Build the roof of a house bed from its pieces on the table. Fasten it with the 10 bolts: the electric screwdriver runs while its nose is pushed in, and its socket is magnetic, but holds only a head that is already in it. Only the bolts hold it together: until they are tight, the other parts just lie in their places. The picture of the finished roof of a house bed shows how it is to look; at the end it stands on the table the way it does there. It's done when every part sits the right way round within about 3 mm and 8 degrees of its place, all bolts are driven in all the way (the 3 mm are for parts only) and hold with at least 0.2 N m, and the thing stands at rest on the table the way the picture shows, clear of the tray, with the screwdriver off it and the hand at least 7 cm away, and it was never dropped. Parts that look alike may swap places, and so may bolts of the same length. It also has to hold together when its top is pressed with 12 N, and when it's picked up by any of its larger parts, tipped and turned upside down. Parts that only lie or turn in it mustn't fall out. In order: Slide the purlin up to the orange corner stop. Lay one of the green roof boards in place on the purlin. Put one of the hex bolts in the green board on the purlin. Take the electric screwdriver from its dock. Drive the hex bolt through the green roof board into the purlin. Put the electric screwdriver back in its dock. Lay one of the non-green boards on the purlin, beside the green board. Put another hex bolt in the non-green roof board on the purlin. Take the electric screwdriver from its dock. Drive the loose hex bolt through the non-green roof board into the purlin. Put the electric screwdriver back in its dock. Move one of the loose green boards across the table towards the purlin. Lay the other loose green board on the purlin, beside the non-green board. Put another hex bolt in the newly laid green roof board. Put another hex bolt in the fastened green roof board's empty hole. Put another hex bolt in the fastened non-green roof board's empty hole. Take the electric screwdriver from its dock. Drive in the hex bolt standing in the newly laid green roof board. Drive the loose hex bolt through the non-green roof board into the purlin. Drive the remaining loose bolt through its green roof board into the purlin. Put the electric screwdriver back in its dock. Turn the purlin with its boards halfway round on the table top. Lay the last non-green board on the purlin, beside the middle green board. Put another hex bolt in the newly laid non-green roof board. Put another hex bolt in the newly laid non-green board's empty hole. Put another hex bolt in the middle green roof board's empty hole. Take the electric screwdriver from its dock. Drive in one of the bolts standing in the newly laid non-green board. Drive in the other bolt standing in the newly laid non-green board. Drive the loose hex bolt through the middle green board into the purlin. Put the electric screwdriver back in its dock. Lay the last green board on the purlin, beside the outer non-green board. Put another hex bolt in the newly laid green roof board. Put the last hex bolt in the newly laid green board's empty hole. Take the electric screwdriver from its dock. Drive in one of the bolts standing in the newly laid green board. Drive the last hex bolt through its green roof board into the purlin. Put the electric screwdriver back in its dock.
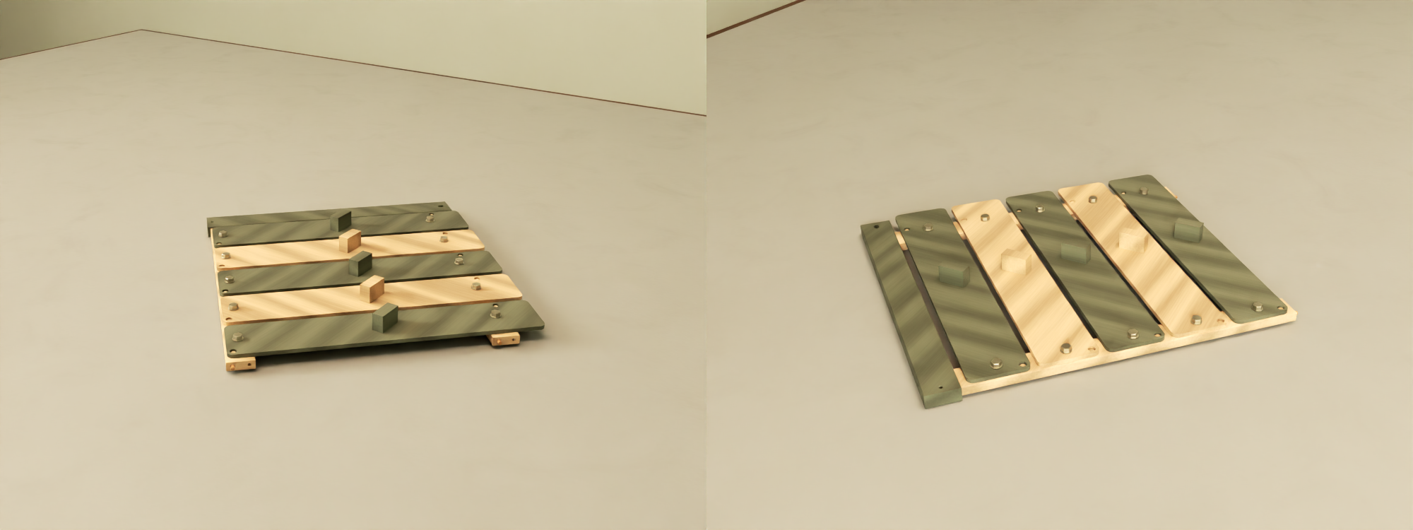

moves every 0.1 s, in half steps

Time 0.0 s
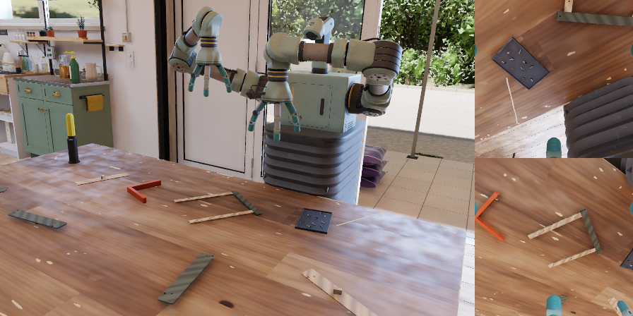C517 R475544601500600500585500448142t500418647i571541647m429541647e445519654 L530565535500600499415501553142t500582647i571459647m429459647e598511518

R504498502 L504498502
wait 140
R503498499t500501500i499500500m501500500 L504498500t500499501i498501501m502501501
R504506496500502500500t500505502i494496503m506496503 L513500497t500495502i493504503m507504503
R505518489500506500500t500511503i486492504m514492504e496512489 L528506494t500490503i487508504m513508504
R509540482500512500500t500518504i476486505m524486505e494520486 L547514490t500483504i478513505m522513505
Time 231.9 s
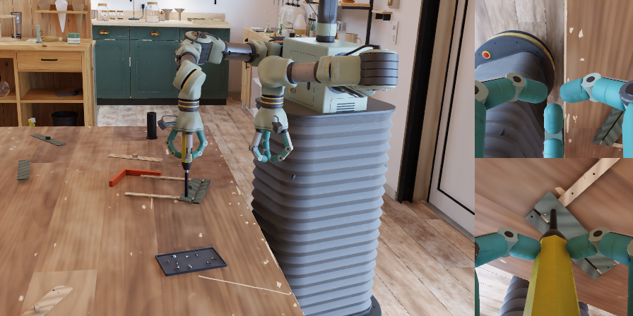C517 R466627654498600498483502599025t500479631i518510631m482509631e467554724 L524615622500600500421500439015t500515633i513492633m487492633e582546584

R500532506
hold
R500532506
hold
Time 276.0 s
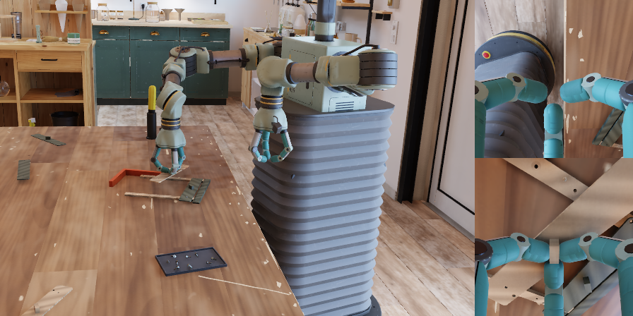C517 R452649683499600499600501492007t500488633i511506633m491505632e455569751 L524616622500600500421500439015t500515633i513492633m487492633e582545584

R541514436500460500500
R531520453500470500500
R518520474498482501500
R511518489
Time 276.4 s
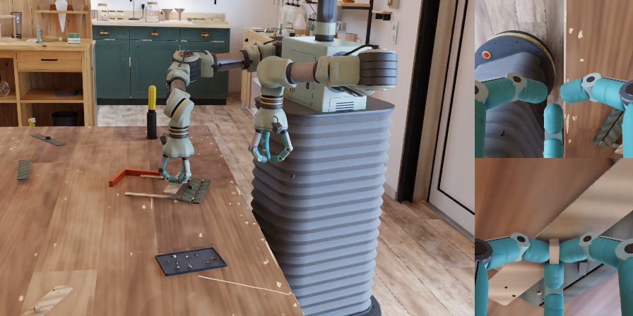C517 R459653673500600500599500514007t500488633i511506633m491505632e459571740 L524616622500600500421500439015t500515633i513492633m487492633e582545584

R504512500
R501506504
R499500503
hold
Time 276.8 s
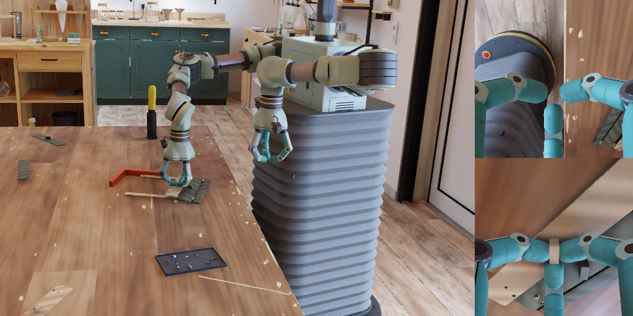C517 R459655673499600499599501515007t500488633i511506633m491505632e459573740 L524616622500600500421500439015t500515633i513492633m487492633e582545584

R501498502
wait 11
Rm499500500
hold
hold
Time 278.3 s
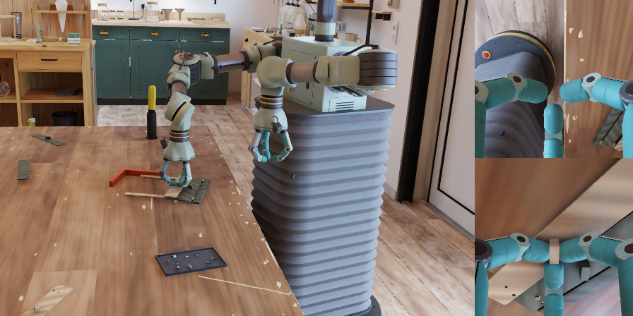C517 R459655673499600499599501515007t500488633i511506633m490505632e459573740 L524616622500600500421500439015t500515633i513492633m487492633e582545584

Rt500502499m501500500
hold
hold
hold
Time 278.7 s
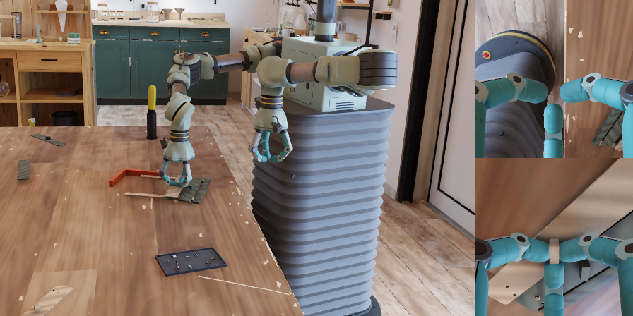C517 R459655673499600499599501515007t500488633i511506633m491505632e459573740 L524616622500600500421500439015t500515633i513492633m487492633e582545584

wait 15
Rm501499499
hold
hold
hold
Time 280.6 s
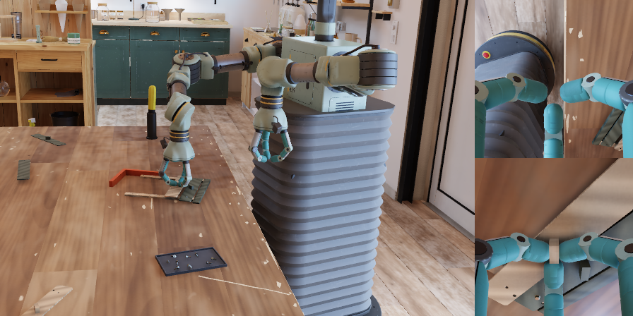C517 R459655673499600499599501515007t500488633i511506633m491505632e459573740 L524616622500600500421500439015t500515633i513492633m487492633e582545584

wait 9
R503498503502500499500
R503500503504500500500
R504502500504500500500
R504502500504500500500
